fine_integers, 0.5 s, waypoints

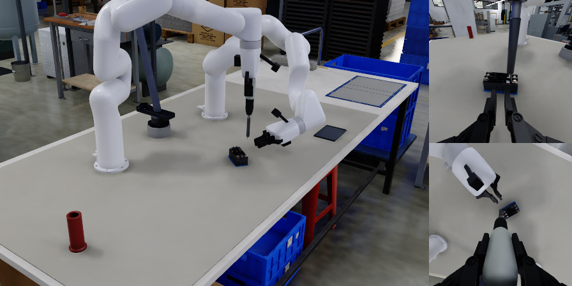R 417 40 281, 4 2 -100, 34 -94 -1, 36. L 460 78 64, -48 -84 -25, -87 50 0, 13. Camera 1234 -1352 788, -52 75 -41, 82 58 2
41719,4017,28050,-30822,-5387,-607,3617,46003,7828,6450,9447,-16318,7376,1301

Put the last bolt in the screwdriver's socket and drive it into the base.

36695,1111,28402,-30837,-5390,-584,0,43927,5022,6791,10162,-16334,7676,1300
